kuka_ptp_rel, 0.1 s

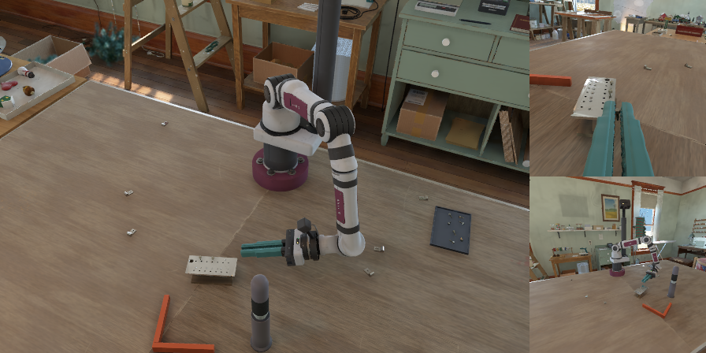R joints -48 68 93 -96 106 -50, 364 83 832, 37 -91 -19, -93 -38 -1, 6. Camera 989 458 1718, -66 -34 -67, -45 89 -1

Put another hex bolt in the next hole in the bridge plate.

PTP_REL {A1 1.48, A2 0.15, A3 0.14, A4 -1.05, A5 -0.76, A6 0.42}
GRIP(0.1)
